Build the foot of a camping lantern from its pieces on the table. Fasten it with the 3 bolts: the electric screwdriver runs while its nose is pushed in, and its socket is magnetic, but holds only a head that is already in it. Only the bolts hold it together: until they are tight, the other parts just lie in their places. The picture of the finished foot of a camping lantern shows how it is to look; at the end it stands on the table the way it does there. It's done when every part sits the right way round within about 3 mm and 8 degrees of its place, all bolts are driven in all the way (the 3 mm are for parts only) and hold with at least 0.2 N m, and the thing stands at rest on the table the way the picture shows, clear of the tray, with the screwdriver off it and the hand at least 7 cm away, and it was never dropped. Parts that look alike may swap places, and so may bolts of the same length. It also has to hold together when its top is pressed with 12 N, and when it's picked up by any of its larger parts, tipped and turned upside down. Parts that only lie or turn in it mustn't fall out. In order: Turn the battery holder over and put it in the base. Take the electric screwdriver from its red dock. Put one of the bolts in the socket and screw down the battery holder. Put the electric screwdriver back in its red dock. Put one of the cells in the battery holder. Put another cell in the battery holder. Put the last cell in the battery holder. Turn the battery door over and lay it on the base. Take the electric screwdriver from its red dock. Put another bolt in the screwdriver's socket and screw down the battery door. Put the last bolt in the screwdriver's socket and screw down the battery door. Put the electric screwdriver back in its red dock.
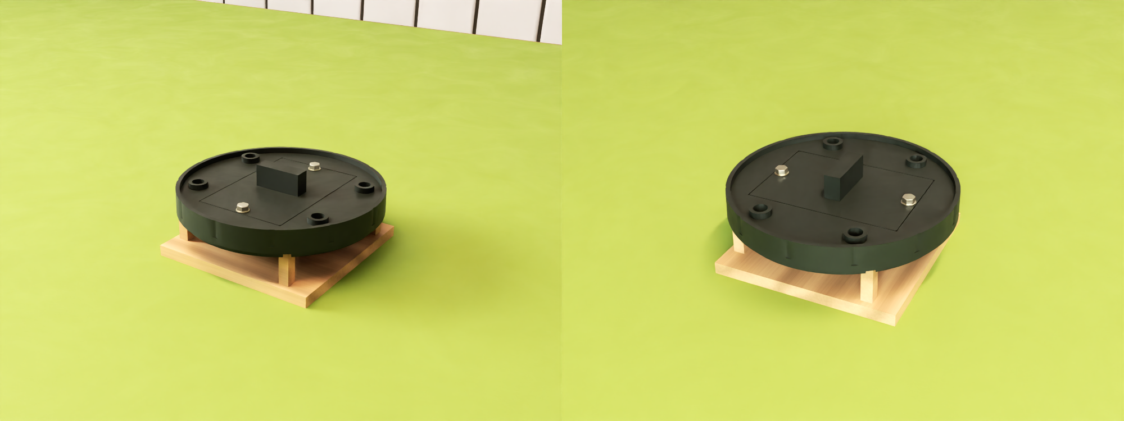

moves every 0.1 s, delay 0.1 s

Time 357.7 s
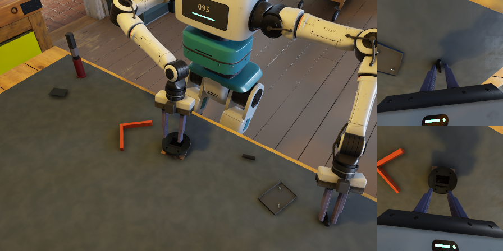C546 R484712436492598479593500463049e442625504 L610732364491592462597501477023e634624448

hold
hold
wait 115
R500500499500502500513 L500497500
R500499498500505498500 L500491499
R499498495499512495500 L497482500500501500500
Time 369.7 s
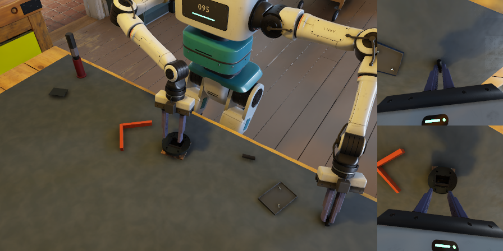C546 R484712436492598480592499461049e443625504 L610731364490592462597501477013e634622448

R497496490498521492500 L492471502500502500500
R496495487497527489500 L483469505501504501500
R497495486498532486500 L471476511502507502500
R497495486499535485500 L460486516503509503500
R497494485500536485500 L453494518503511503500
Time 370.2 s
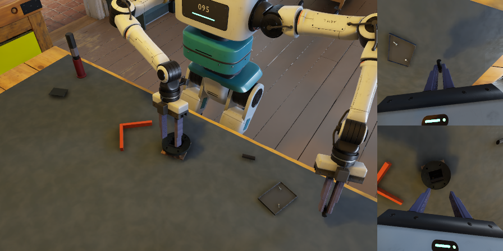C546 R482710430502598478561482423062e440628505 L600717367486592465595503470013e633611449

R497494484501536485500 L450499518502511504500
R498495483501535485500 L451501518501511504500
R498495484502535485500 L451500516500512504500
R497494485504535485500 L450499513499512504500
R496494485505535485500 L449499512498512503500e501529495
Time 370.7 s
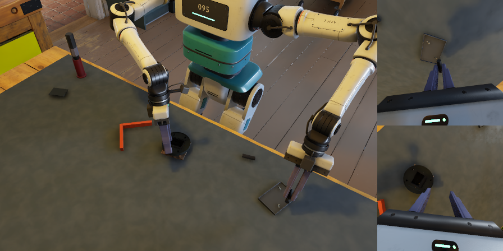C546 R481707422513596475499475403062e440631505 L575716376474592471587509452013e633615448

R497494484505535484500 L449499512497511503500
R496494485506533485500 L450499512496511504500
R497493487506529486500 L449498512495511504500e496571503
R498495490505523489500 L447497512494511504500
R498497493504516493500 L446493512493511504500
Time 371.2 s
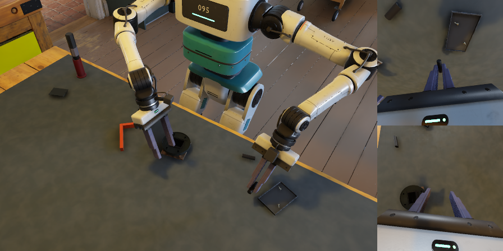C546 R479703413526593474433498426062e444634503 L544715385461588472572510432013e631650447

R499499496502509496500 L448491512492510505500
L450488512492510505500
L451484513491510505500
L453480514490509505500
L455475514490508506500
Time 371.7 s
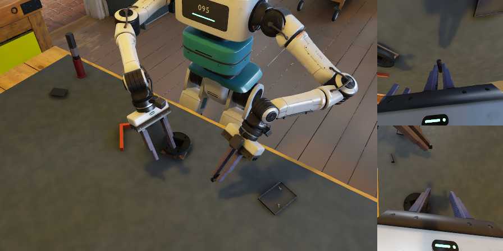C546 R479703412527592474425504434062e445635503 L516708392448579467557503418013e619665444

L457469513490508506500
L459467512490508506500
L461467513490507506500e479504491
L464468514490506506500
L468469514491506506500
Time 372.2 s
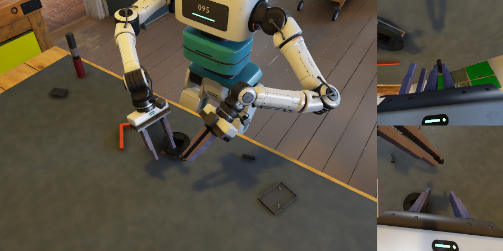C546 R479703412527592473425503434062e445634503 L493691400435566461545492411013e607670439

L474474511492505505500e486497491
L481481507494503504500
L490489504497502502500e494496494
L496496502
hold
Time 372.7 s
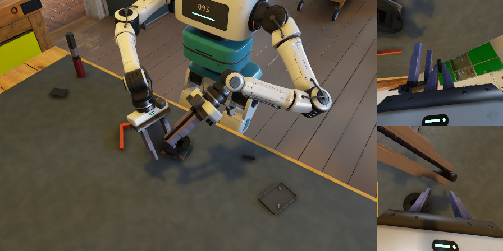C546 R479703412527592473425503434062e445635503 L482680404429557459540485410013e601669436

hold
hold
hold
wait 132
R499498502499499499500 L500500501502499501500
R499495505498498498500 L501501503506498505500
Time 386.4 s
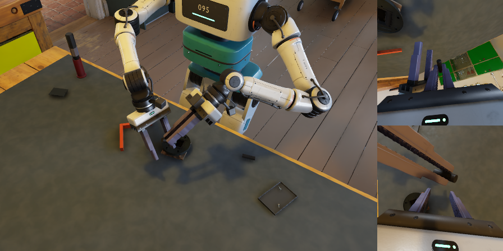C546 R479703412528592473425503434062e443635503 L482680404429557459540486410013e602669436

R498489509497495496500 L501504507514497510500
R498481514494491493500 L502507512523495515500
R496474520491488491500 L502509516530494518500
R495469525488486489500e459502534 L502510518534494520500
R498469524487486488500 L504511518536495519500e520507520
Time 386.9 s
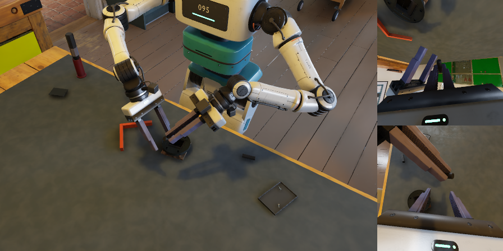C546 R477693420542585468436502423062e426634516 L483684410418551475546533417013e611671443

R503474520488487489500e475512528 L506512517537495516500
R508487512491489491500 L505512516538496514500
R513499502494494494500 L504509515536498512500
R514510497497497497500 L503508513529499509500
R511510495 L502504509520500505500
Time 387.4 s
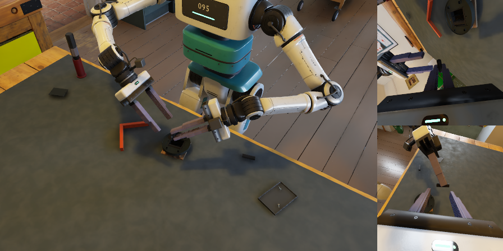C546 R480685427560570463451496413062e420641523 L486690419407536500534587465013e618674451

R506507497 L501502505511500502500
L500501502504500501500
hold
R500500500
hold
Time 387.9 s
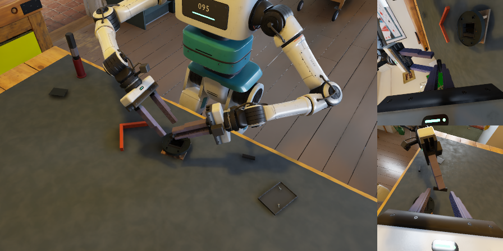C546 R483688425561570463452495413062e421642522 L486691421406533504531592478013e618676452

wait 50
R502502499500500500496
R506505497500499500500
R508507496500498500500
R508508495500499500506
R506506496
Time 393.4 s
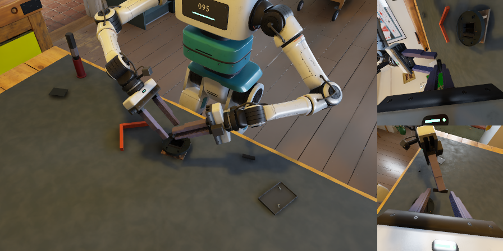C546 R486690424562570464453495412058e424644520 L486691421406533504531592478013e618676452

hold
R501500500
hold
hold
hold
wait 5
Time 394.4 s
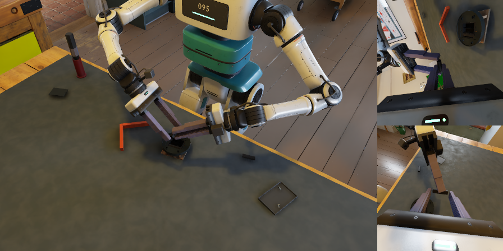C546 R486691423561570463453495412058e424644519 L486691421406533504531592478013e618676452

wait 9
R499500501500499500460
R499499501500499500460
R500500500500500500460
R500500500500500501460
R500500500500500501490 L500500500501500500500
R500500500500500500490
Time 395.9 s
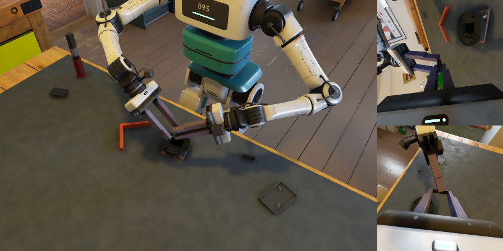C546 R486691424561570464454495412048e424644519 L486691421405532504531593478013e618676452

R500500500499500500490
hold
hold
hold
L500500500
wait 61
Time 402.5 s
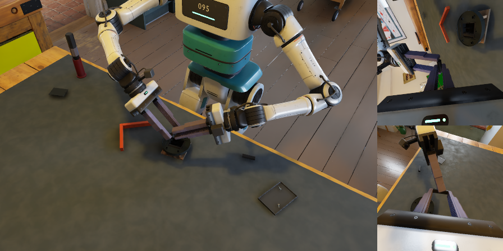C546 R486691424561570464454495412048e424644519 L486691421406533505531593478013e618676452

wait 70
R500500500500500500500 L500500500500500500517
hold
hold
hold
hold
L505499500
L512497499
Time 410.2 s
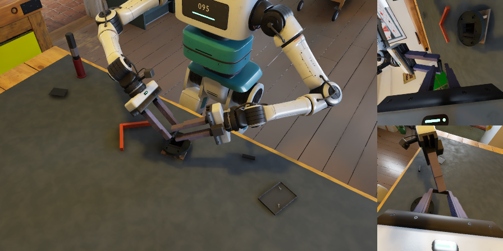C546 R486691424561570464454495412048e424644519 L486691421406533505531593478030e618675452

L524494497500500498500
L536493495500500495500
R500502501502502500500 L545499495499501490500e530466504
R500503502505505501500 L551508495498501483536
R500506505511509501500 L552512495498501479500
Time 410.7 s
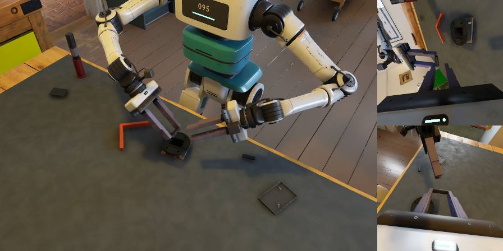C546 R486691424561570464452496412048e424644519 L502689419409541504539589477030e629664454

R501508509517514502500 L550512495498502477500
R501512512521520503500 L550512495499502477500
R501513514522524504500e505477492 L552511494499502477500
R501514514522526505500 L554512494498502476500
R501515513522526505500 L555513494498501476500
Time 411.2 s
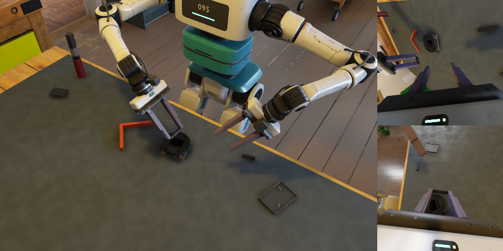C546 R487697430546585473424521438048e426633515 L533695415436577504573562472066e639647457

R500516513521528506500 L555513494499501476500
R500515514519529507500 L555511494499502476500
R500514515518529508500 L556510494499502476500
R501514515516530508500 L557509493499502476500
R500515513514529509500 L553518493499502478500
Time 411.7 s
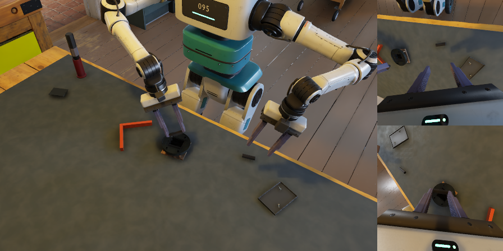C546 R488705437524596488403524496048e435625508 L564701412475597503591525467066e639645457

R500518511511525509500e521493487 L545529495500501482500
R500519507507518506500 L531536497500501487500e501497499
R501520504504511504500e511505494 L517537497500501492500
R501517503 L507530498e499498497
R501511501 L503519499
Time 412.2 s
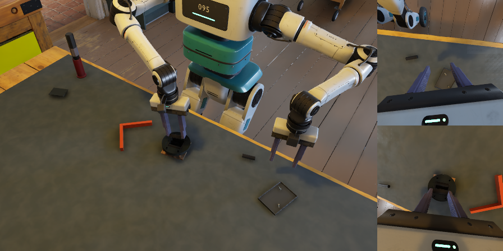C546 R488715441510599497406510534048e443626504 L581718409500600503594501465066e639642456

R501507501500500500500 L501511501
hold
hold
hold
hold
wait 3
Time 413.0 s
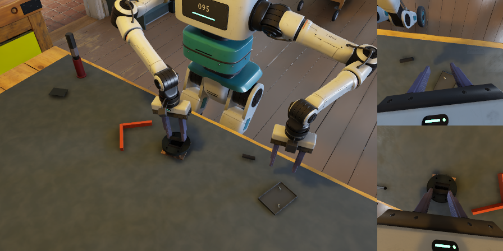C546 R488718441510599497406510534048e443627503 L582722409500600503594501465066e639643456

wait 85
R500502500
R500505500
R500507500
R500507500
R500505501
hold
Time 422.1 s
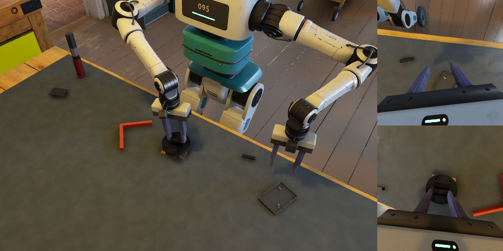C546 R488721441510599497406510534048e443629503 L582722409500600503594501465066e639643456

hold
hold
R500500500
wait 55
R500501500
R500503500
R499504499501501500500
R499504500
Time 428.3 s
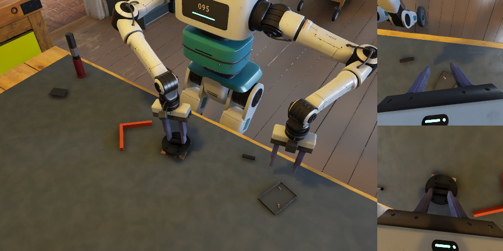C546 R488722442510599498406510534048e444630503 L582722409500600502594501465066e639643456

R498503501
R498502501500500501500
R499501500501500503500
R499501500502500505500
R499501500502500505500
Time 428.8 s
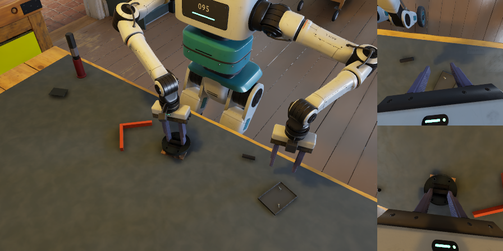C546 R488723442507600499406507535048e446630502 L582722409500600502594501465066e639643456

R499501500501500505500
R500502500501500504500
R500502501
R500503501
R500503501
